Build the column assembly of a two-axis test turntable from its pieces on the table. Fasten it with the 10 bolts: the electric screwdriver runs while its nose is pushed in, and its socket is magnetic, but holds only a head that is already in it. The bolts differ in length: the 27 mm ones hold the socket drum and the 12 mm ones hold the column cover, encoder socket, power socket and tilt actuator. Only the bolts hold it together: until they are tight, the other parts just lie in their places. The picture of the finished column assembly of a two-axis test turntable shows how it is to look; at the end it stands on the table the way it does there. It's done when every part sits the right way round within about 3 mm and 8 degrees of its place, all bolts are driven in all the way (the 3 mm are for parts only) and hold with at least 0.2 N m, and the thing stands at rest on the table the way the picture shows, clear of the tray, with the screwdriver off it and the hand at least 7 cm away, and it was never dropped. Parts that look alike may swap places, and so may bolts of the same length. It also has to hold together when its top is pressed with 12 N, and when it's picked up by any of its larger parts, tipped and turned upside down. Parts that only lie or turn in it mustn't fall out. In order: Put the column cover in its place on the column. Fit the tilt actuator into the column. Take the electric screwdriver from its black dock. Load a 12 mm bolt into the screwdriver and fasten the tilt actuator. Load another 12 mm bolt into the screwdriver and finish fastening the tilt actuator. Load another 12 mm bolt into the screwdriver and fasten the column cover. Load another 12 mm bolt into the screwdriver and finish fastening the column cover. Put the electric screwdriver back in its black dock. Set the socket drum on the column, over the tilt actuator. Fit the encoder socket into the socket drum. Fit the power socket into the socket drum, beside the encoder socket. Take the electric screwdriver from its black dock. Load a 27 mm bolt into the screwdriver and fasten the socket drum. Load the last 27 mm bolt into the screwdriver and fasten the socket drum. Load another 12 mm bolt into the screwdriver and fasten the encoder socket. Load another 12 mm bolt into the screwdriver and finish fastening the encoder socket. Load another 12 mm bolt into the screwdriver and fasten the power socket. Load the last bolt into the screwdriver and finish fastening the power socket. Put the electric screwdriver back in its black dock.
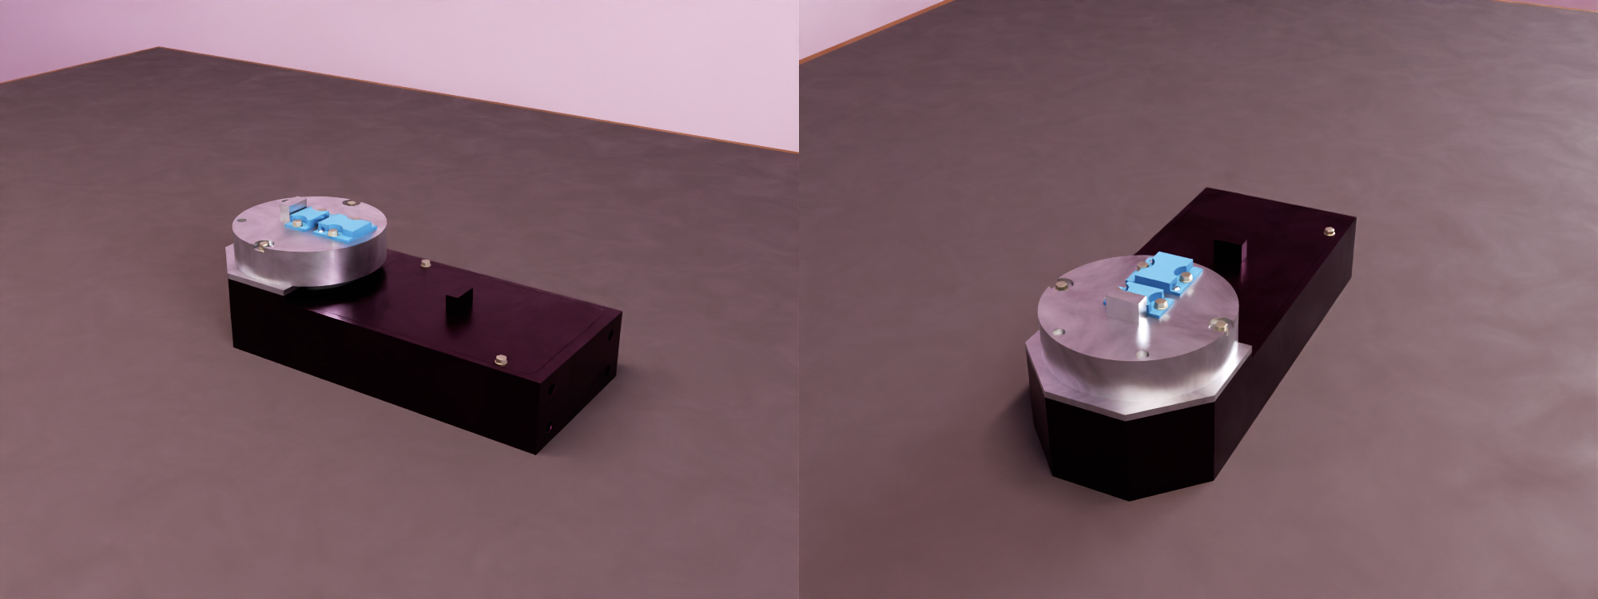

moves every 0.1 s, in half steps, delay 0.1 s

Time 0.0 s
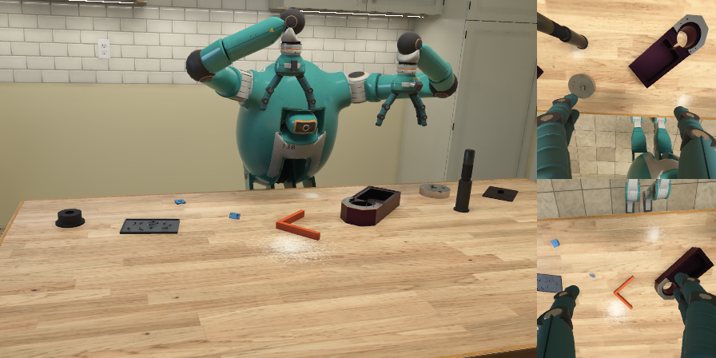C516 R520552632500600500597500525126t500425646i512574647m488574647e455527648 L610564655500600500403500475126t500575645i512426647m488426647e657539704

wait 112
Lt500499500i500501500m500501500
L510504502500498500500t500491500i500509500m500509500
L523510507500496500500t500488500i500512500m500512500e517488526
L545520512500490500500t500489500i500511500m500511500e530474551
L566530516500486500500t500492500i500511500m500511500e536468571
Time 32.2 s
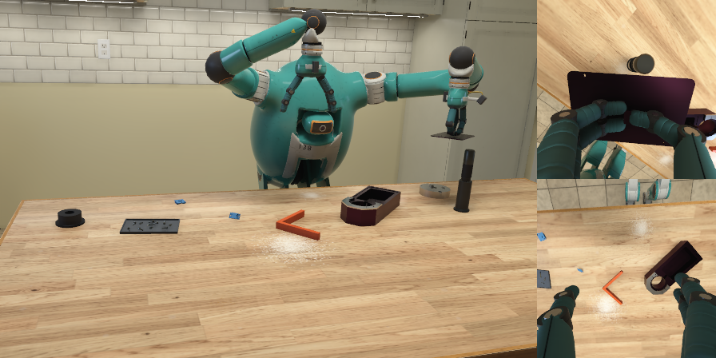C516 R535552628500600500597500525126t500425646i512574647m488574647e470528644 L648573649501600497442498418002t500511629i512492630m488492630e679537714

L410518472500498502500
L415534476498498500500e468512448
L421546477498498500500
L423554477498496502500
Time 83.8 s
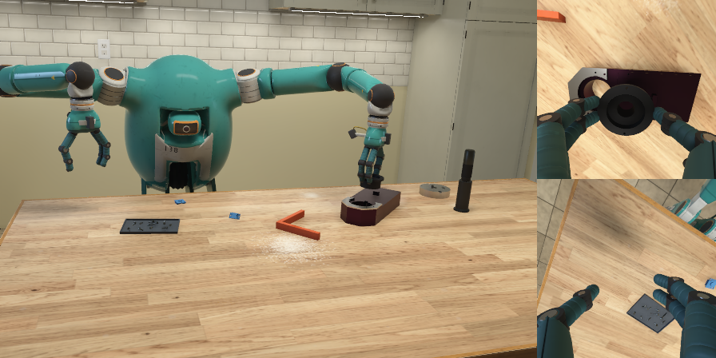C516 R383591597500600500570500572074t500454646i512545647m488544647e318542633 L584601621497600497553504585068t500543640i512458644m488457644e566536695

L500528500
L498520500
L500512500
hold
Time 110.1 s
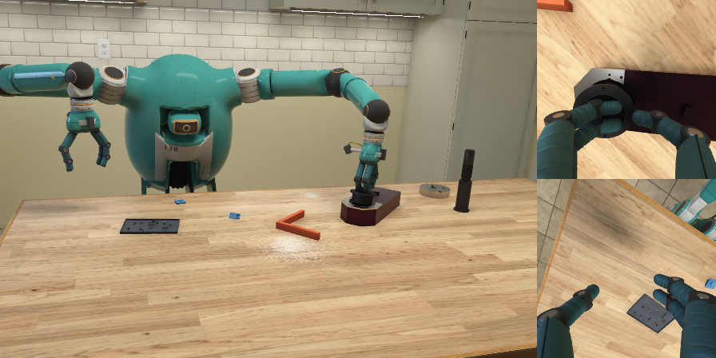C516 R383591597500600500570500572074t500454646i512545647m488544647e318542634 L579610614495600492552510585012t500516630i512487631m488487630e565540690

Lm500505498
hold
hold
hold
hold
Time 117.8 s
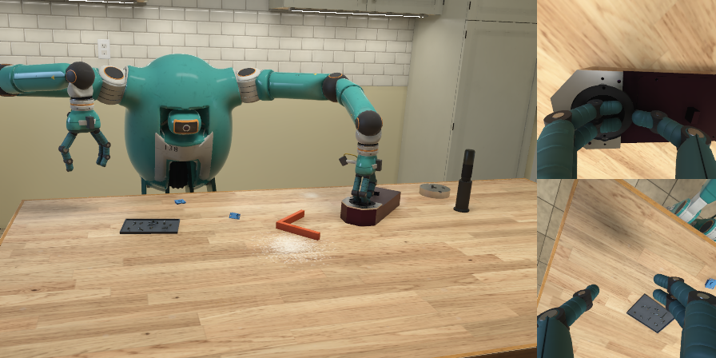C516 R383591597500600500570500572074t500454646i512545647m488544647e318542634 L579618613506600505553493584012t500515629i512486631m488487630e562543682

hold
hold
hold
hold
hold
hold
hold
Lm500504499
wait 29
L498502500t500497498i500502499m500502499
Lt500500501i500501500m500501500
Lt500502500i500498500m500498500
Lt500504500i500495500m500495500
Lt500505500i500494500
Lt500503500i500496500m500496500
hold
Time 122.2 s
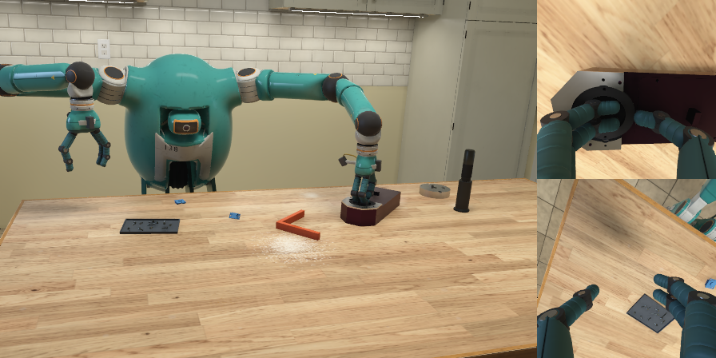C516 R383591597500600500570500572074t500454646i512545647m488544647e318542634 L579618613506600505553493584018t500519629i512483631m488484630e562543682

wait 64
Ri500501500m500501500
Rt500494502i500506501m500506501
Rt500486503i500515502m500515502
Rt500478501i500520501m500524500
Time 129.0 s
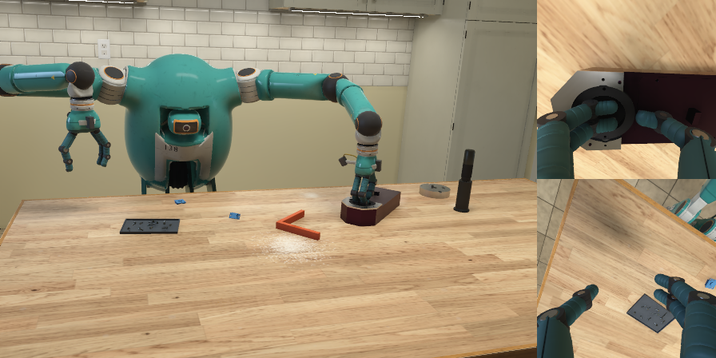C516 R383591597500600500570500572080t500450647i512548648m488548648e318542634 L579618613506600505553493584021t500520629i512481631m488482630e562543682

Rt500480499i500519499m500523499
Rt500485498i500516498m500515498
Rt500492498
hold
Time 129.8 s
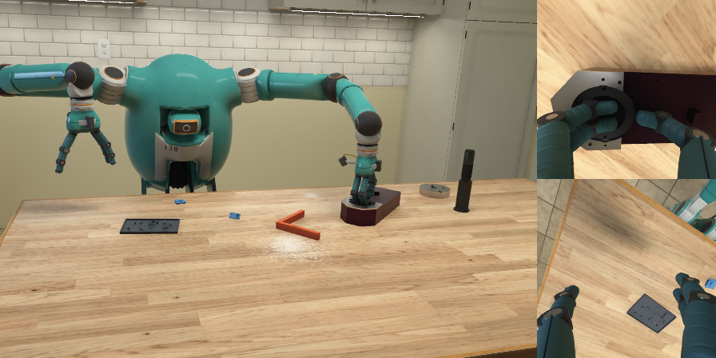C516 R383591597500600500570500572126t500425646i512575647m488573647e318542634 L579618613506600505553493584021t500520629i512481631m488482630e562543682

L500478500
L500460500
L500438500
L500418500
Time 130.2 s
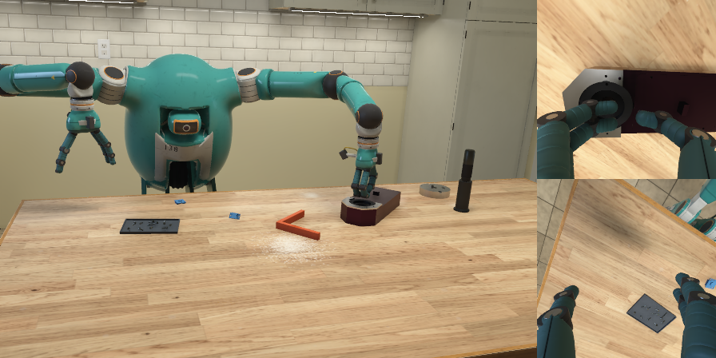C516 R383591597500600500570500572126t500425645i512575647m488573647e318542634 L579611613506600505553493584021t500520629i512481631m488482630e562541683

L500406500
L500398502
L502398502
L500402500
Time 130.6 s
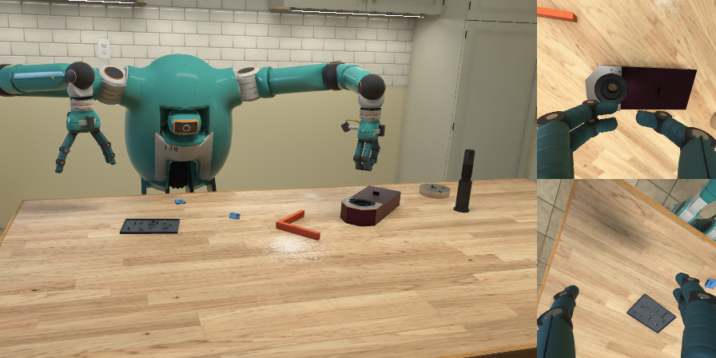C516 R383591597500600500570500572126t500425645i512575647m488573647e318542634 L579590613506600504553493585021t500520629i512481631m488482630e562534684

L498416500
L500440500
L500464500
L500484500
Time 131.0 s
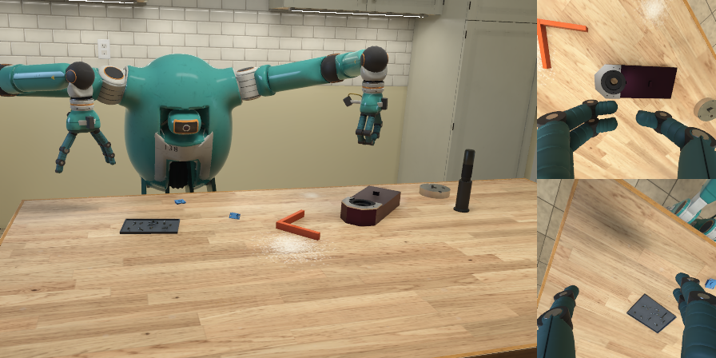C516 R383591597500600500570500572126t500425645i512575647m488573647e318542634 L579574614506600504553493585021t500520629i512481631m488482630e560528683

hold
hold
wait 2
B500503500
B500507500
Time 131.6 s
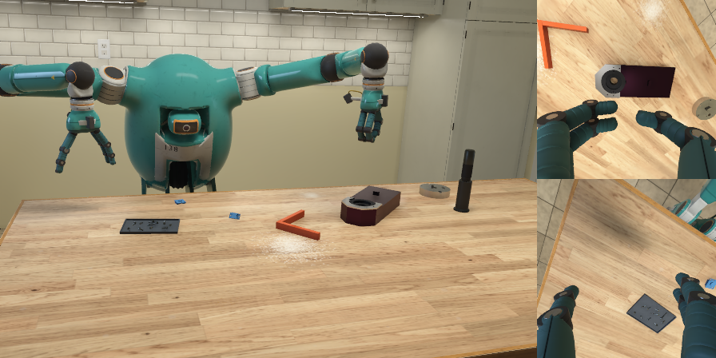C516 R383591597500600500570500572126t500425645i512575647m488573647e318542634 L579572614506600505553493585021t500520629i512481631m488482630e559527683

B500511500
B500514500
R502500500 B500518500
B500521500
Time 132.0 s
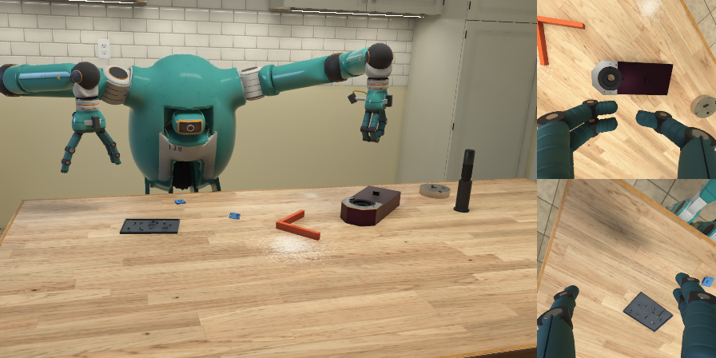C516 R387591598500600500570500572126t500425645i512575647m488573647e322542635 L583572615506600505553493584021t500520629i512481631m488482630e564527684

B500525500
B500528500
B500530500
B500532500
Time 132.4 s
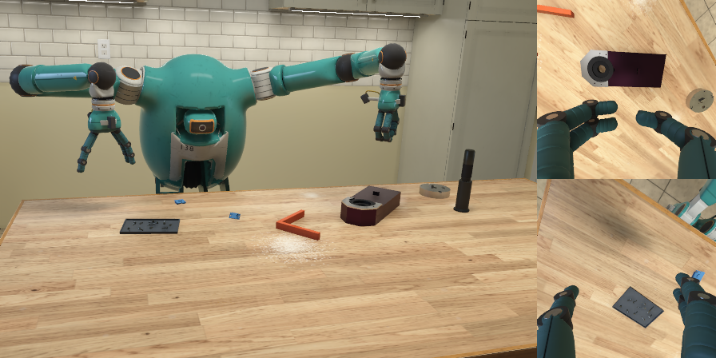C516 R397591601500600500570500572126t500425645i512575647m488573647e332542637 L593572617506600505553493584021t500520629i512481631m488482630e574527686

B500534500
B500536500
B500537500
B500537500
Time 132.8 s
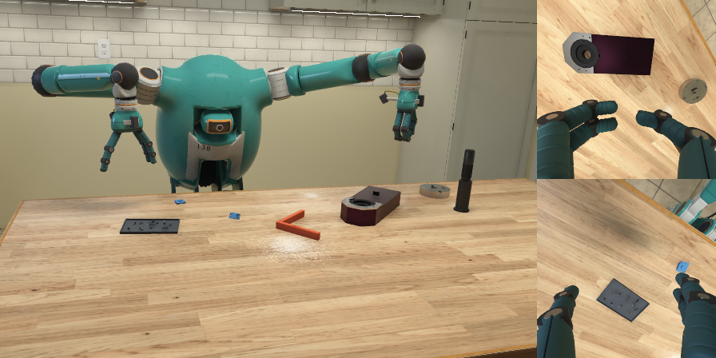C516 R412591605500600500570500572126t500425645i512575647m488573647e347542641 L608572621506600505553493584021t500520629i512481631m488482630e589527690

B500538500
B500537500
B500537500
B500535500
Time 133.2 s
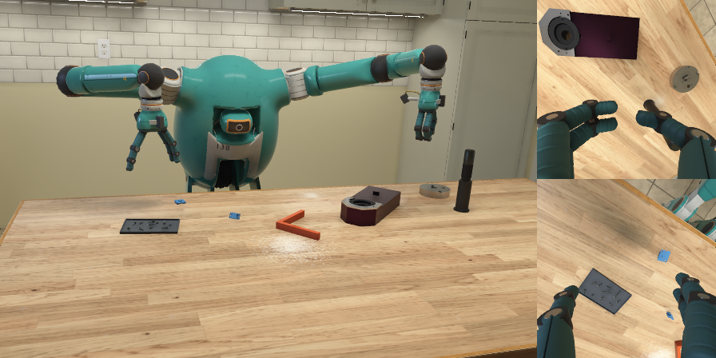C516 R428591609500600500570500572126t500425645i512575647m488573647e363542645 L624572625506600505553493584021t500520629i512481631m488482630e605527694

B500534500
B500532500
B500530500
B500527500
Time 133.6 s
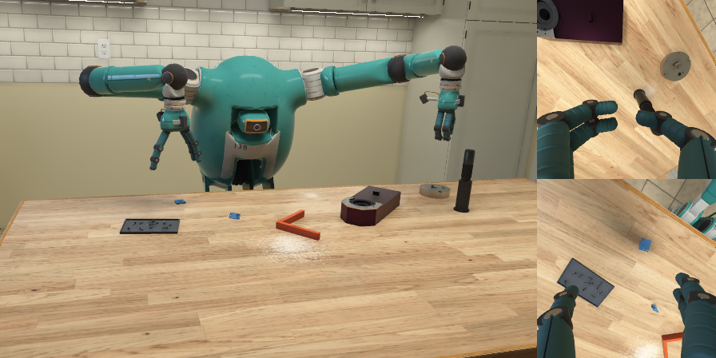C516 R443591612500600500570500572126t500425645i512575647m488573647e378542649 L639572629506600505553493585021t500520629i512481631m488482630e620527698

B500524500
B500521500
B500517500
B500513500
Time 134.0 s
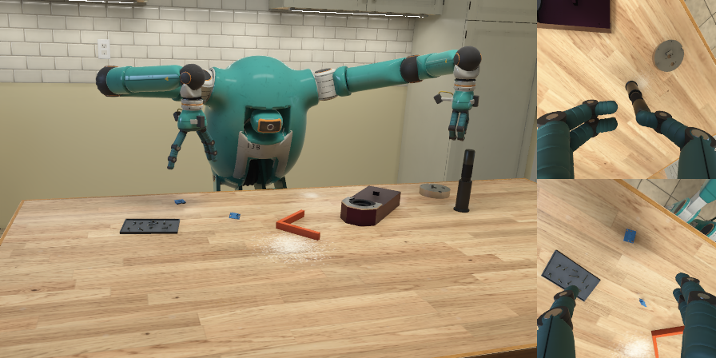C516 R454591615500600500570500572126t500425645i512575647m488573647e389542652 L650572632506600505553493585021t500520629i512481631m488482630e630527701

B500510500
B500506500
hold
hold
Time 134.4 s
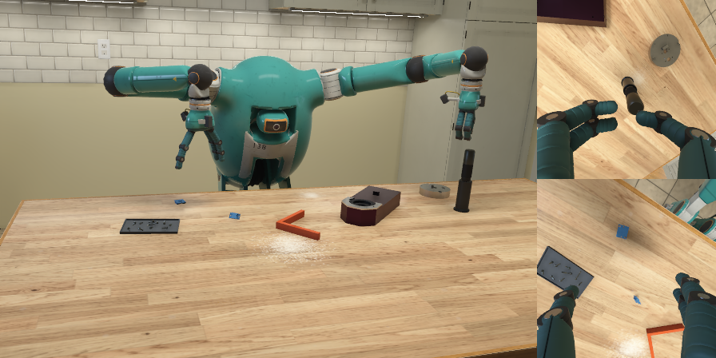C516 R458591616500600500570500572126t500425645i512575647m488573647e393542653 L654572633506600505553493585021t500520629i512481631m488482630e635527702

hold
hold
hold
hold
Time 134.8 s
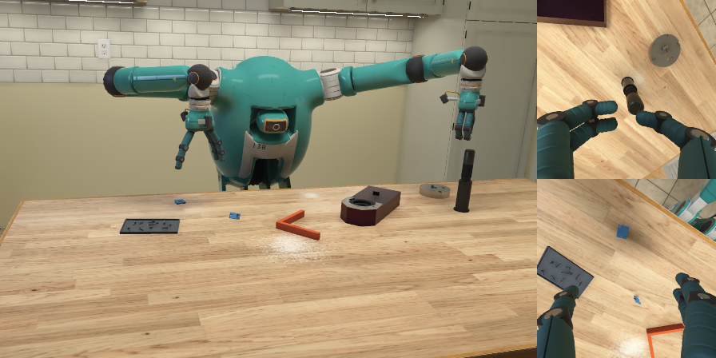C516 R458591616500600500570500572126t500425645i512575647m488573647e393542653 L654572633506600505553493584021t500520629i512481631m488482630e635527702

hold
hold
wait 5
R498502498500504500500t500505500i500494500m500496500 L500500500500504500500t500504500i500495499m500495500
R494506491500516500500t500512500i500487500m500489500 L502502500500516502500t500513500i500487499m500487500
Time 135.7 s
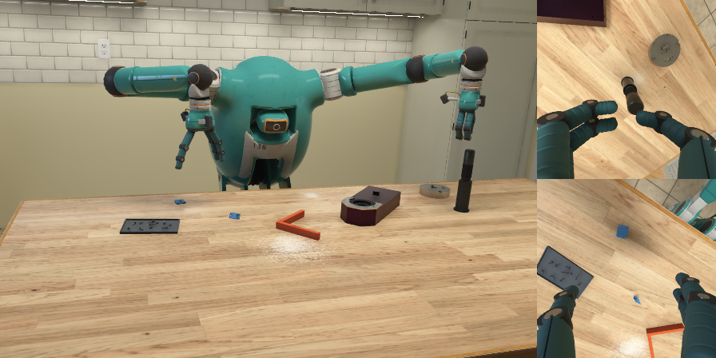C516 R458591616500600500570500572126t500425645i512575647m488573647e393542653 L654572633506600505553493584021t500520629i512481631m488482630e635527702

R489510483500532500500t500512500m500489500 L505502503502534502500i500488500
R482518470500554500500t500510499i500490499m500490499 L509504504501560504500
R474526458500574500500t500500501i500501500m500499500 L511506504501582506500
R471530453500586500500t500509502i500493501m500493501 L513506505501596506500
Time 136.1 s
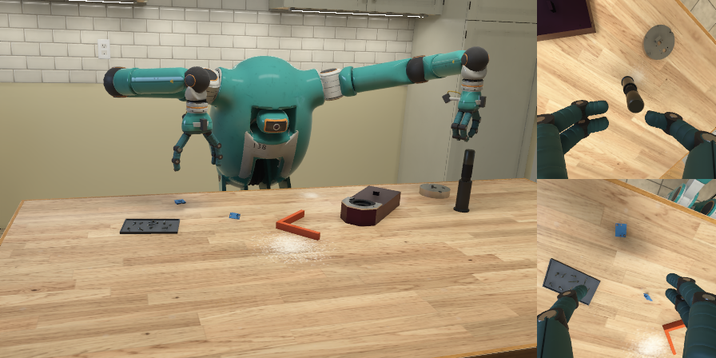C516 R456594612500600500585500552106t500438646i512561647m488561647e393543653 L655573633505600504574494567045t500532629i512470630m488470630e635528702

R470530451500590500500t500521502i500484502m500484502 L513506505501600506500
R468530448500592500500t500528500i500478501m500478501 L513506505501602504500
R468530448500590500500t500524498i500481500m500481500 L511508504499598504500
R468530448500592500500t500485498i500511498m500511498e510508490 L511516504499588504500
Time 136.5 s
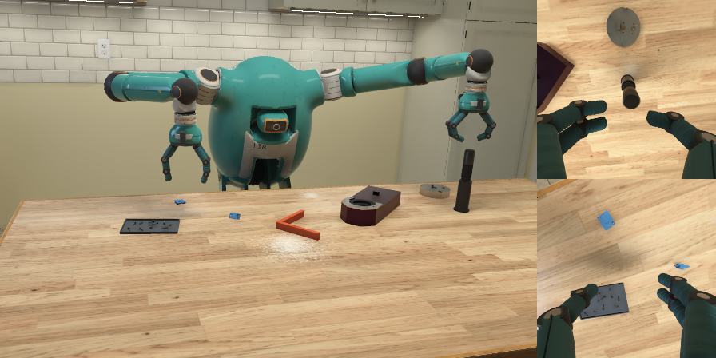C516 R449600601501600501599500487074t500456648i512547649m488547649e394546652 L658574634502600502600498499047t500533629i512469631m488469630e636529704

R470530451500590502500 L509528504499570504500
R470528451498590502500 L506542501500544502500
R470530451498590500500 L502556500500522500500
R470528451500586500500 L500562500
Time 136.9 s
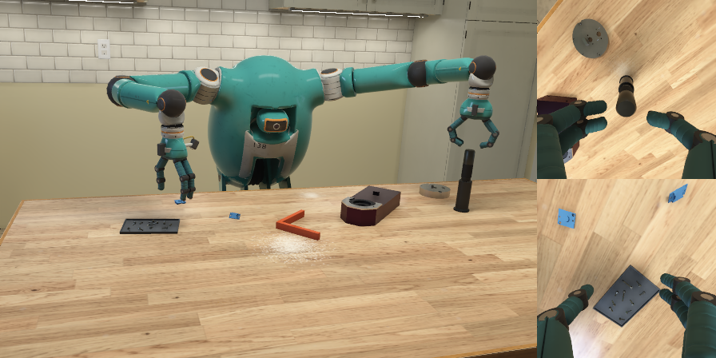C516 R442607590500600501568500426095t500443646i512556647m488556647e396549649 L660580635500600501586500449047t500533629i512469631m488469630e637532705

R473526455500580502500 L500568502
R480518469498558502500 L500566500
R488510481498538500500 L500560500
R494504491500518500500 L498544500
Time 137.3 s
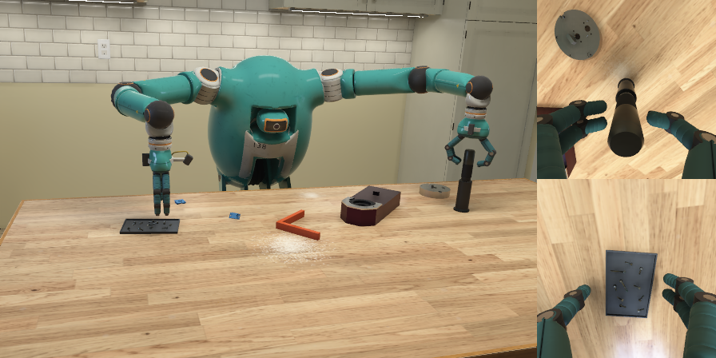C516 R436612581500600501516501401099t500441646i512558647m488558647e400553646 L660595635501600501584500446047t500533629i512469631m488469630e639537706

L500528500
L500512500
L500504500
hold
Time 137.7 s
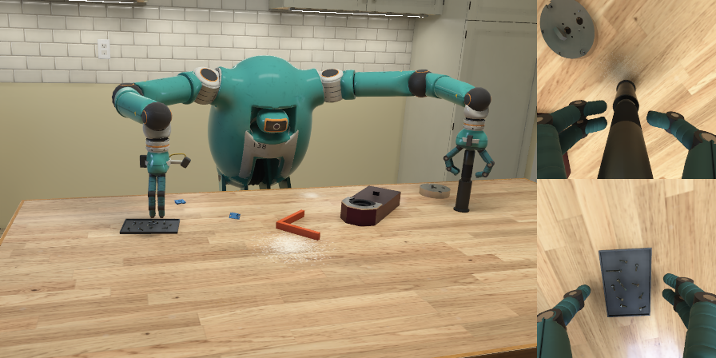C516 R435613579500600501508501400099t500441646i512558647m488558647e401553646 L660602635501600501584500446047t500533629i512469631m488469630e639540706

hold
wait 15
L500502500498500502500
L502504500495500503500
L502506500495500503500
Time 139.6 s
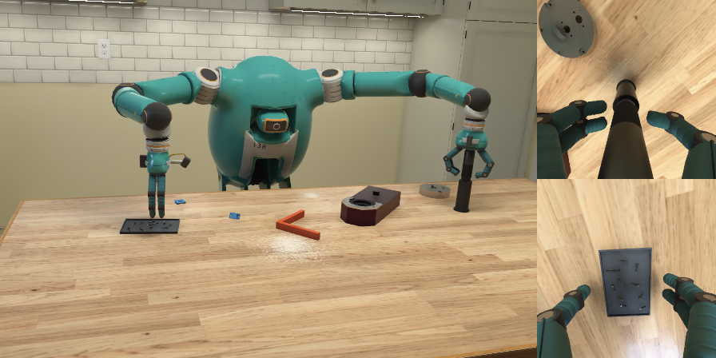C516 R435613580500600501509501400099t500441646i512558647m488558647e401553646 L660602635500600499584500446047t500533629i512469631m488469630e639540707

L500508498
L500506500
hold
hold
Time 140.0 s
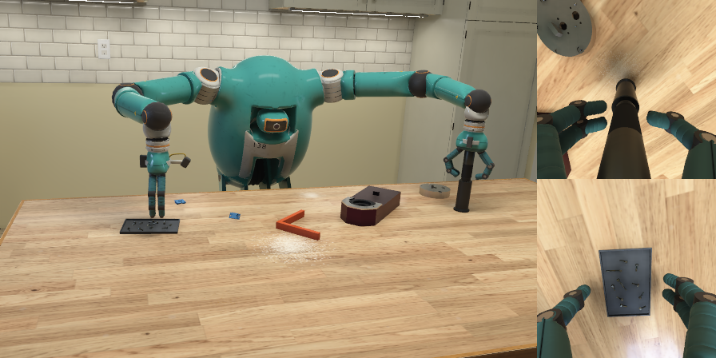C516 R435613580500600501509501400099t500441646i512558647m488558647e401553646 L660603635499600498584500446047t500533629i512469631m488469630e640540708

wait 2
Lt500496500i500505500m500505500
hold
Lt500495500i500505500m500505500
Lt500495500i500505500m500505500
Li500505500m500505500
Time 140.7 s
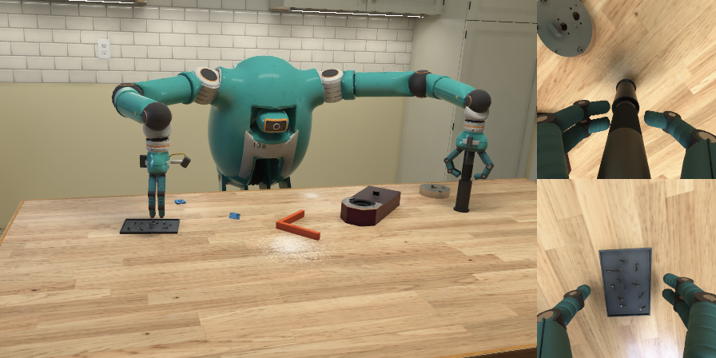C516 R435613580500600501509501400099t500441646i512558647m488558647e401553646 L660603635499600498584500446039t500529629i512473630m488473630e640540708

Lt500497500i500505500m500505500
Lt500497500i500505500m500505500
Lt500497500i500505500m500505500
Lt500497500i500505500m500505500
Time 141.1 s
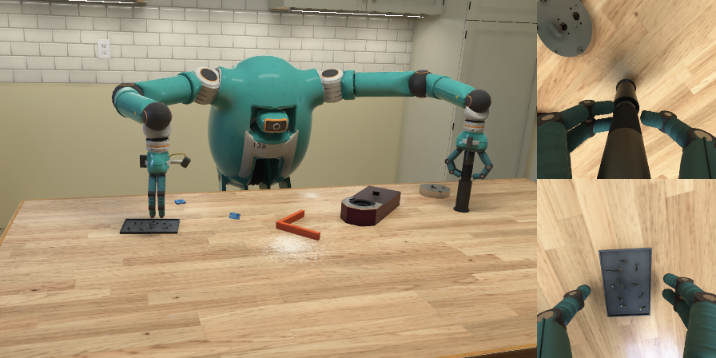C516 R435613580500600501509501400099t500441646i512558647m488558647e401553646 L660603635499600498584500446029t500525629i512479630m488479630e640540708

Lt500496500i500499500m500499500
Lt500496500i500499500m500499500
Lt500499499i500503499m500503499
Lt500494497i500509497m500509497
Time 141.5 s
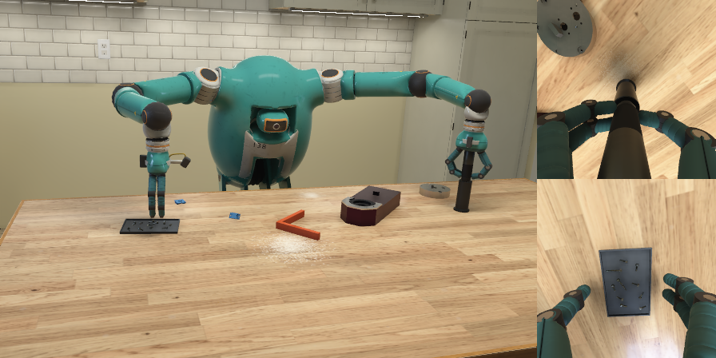C516 R435613580500600501509501400099t500441646i512558647m488558647e401553646 L660603635499600498584500446025t500522630i512480631m488480631e640540708

Lt500489493i500513494m500513494
Lt500487493i500513494m500513494
Lt500486493i500513494m500513494
hold
hold
hold
hold
hold
hold
hold
hold
hold
hold
hold
hold
hold
hold
hold
hold
hold
hold
hold
Lt500487493
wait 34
Li500514493
hold
R498502500t500509500i500492500m500492500
R492504500498498502500t500513500i500488500m500488500
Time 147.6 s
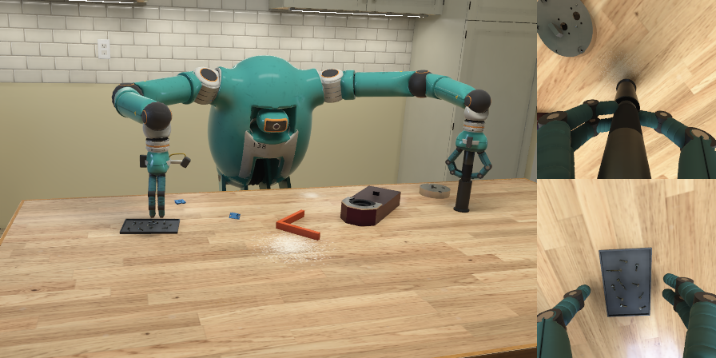C516 R435613580500600501509501400099t500441646i512558647m488558647e401553646 L660603635499600498584500446021t500520629i512482631m488482631e640540708

R482506500495494503500i500488500m500488500
R471508502495490505500i500488494m500488494
R465512503495488505500t500503499i500488489m500488489
R463514502493488505500t500503497i500487485m500487485
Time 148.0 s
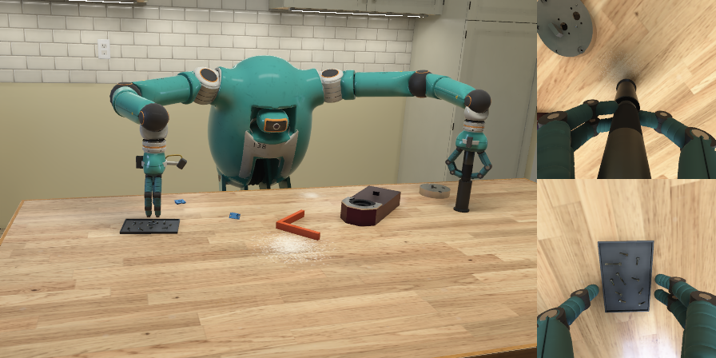C516 R431614580498600498513498401074t500453646i512544645m488544645e398553648 L660603635499600498584500446021t500520629i512482631m488482631e640540708

R459514501493488505500t500506493i500489489m500489489e477488520
R459512501492488507500t500508490i500489494m500489494
R463512502494488507500t500512486i500490498m500490498
R467514501495490505500t500511490i500488500m500488500
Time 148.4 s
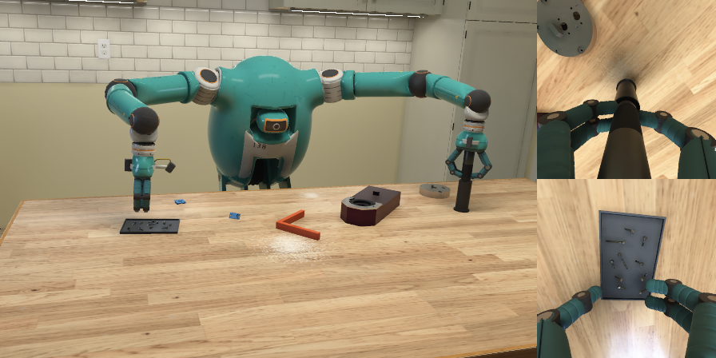C516 R422617580495600492522493403051t500460640i512529631m488529631e393551652 L660603635499600498584500446021t500520629i512482631m488482631e640540708

R473514500495492503500t500508494i500488500m500488500
R484516501497494503500t500505499i500495500m500495500
R494516501t500505500i500495500m500495500
R500516500t500505500
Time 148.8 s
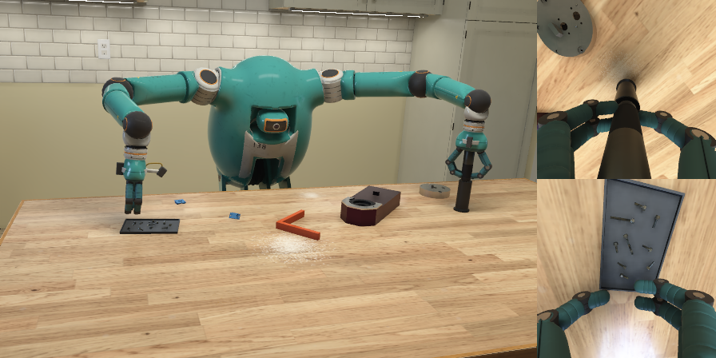C516 R416620580492599488529491405027t500472629i512516631m488516631e391551655 L660603635499600498584500446021t500520629i512482631m488482631e640540708

R500514500t500508500
R500516500
R500516500t500506500
R500514498t500505500
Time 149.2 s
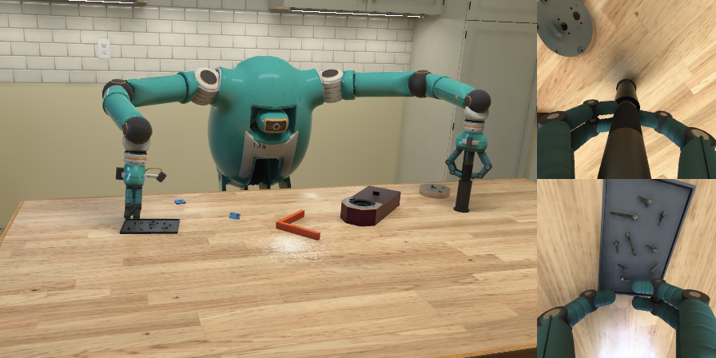C516 R416624580492599488529491405017t500479630i512514631m488514631e391552654 L660603635499600498584500446021t500520629i512482631m488482631e640540708

R500512498t500505500
R502510500t500501499i500498499m500498499
Rt500503497i500496498m500496498
R500502500t500501500i500500499m500501500
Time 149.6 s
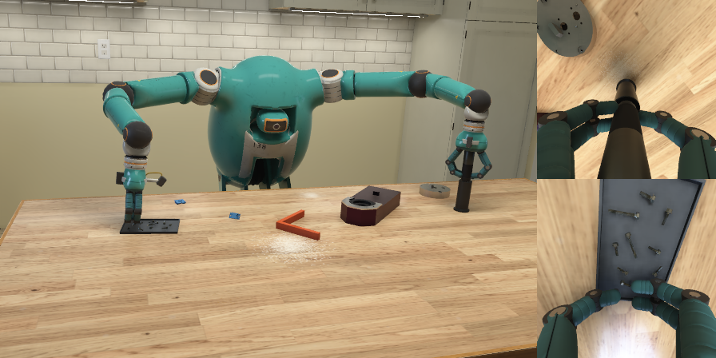C516 R416626580492599488529491405012t500484630i512513631m488513631e391554654 L660603635499600498584500446021t500520629i512482631m488482631e640540708

Ri500501501m500501501
Ri500502501m500502501
hold
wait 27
R500504498
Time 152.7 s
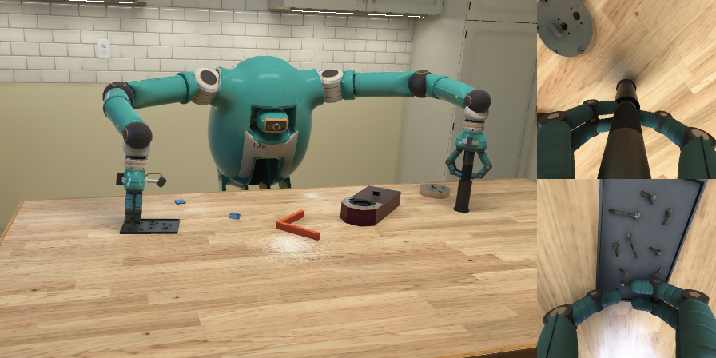C516 R416627580492599488529491405011t500485630i512513631m488513631e391554654 L660603635499600498584500446021t500520629i512482631m488482631e640540708

R500510498
R500512500
R500508500
hold
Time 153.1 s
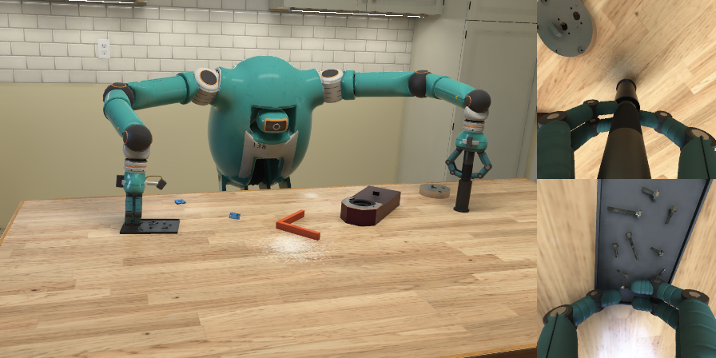C516 R416628580492599489529491405011t500485629i512513631m488513631e392554654 L660603635499600498584500446021t500520629i512482631m488482631e640540708

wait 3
Rt500503500i500498500m500497500
Rt500502499i500499499m500499499
Rt500504499i500497499m500497499
Rt500505498i500496498m500496498
